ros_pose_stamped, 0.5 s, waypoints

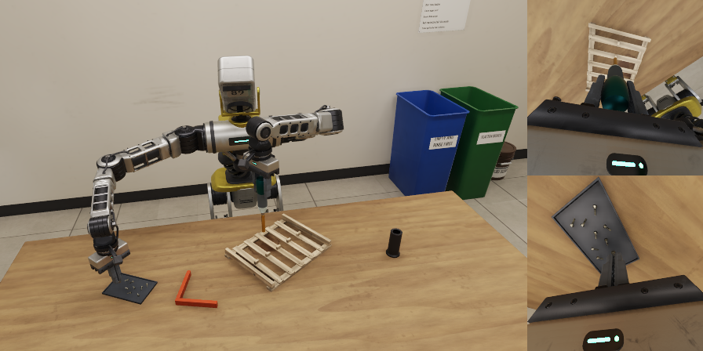R 479 -473 47, 1 0 -100, 71 -70 1, 2. L 446 17 297, 0 0 -100, -84 -55 0, 37. Base. Camera 1446 -112 931, -86 12 -50, 15 99 -4
right_pose: {position: {x: 0.4789, y: -0.4727, z: 0.0470}, orientation: {x: 0.923, y: 0.384, z: 0.004, w: 0.001}}
right_gripper: {position: 0.0018}
left_pose: {position: {x: 0.4455, y: 0.0171, z: 0.2971}, orientation: {x: -0.880, y: 0.474, z: 0.002, w: 0.000}}
left_gripper: {position: 0.0370}
base: {forward: 0.0000, left: 0.0000, turn_left: 0.000}

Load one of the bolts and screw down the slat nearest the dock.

right_pose: {position: {x: 0.4674, y: -0.3063, z: 0.0722}, orientation: {x: 0.839, y: 0.490, z: 0.124, w: -0.199}}
right_gripper: {position: 0.0000}
left_pose: {position: {x: 0.4459, y: 0.0182, z: 0.2986}, orientation: {x: -0.880, y: 0.474, z: 0.002, w: 0.003}}
left_gripper: {position: 0.0272}
base: {forward: -0.0001, left: 0.0000, turn_left: 0.000}
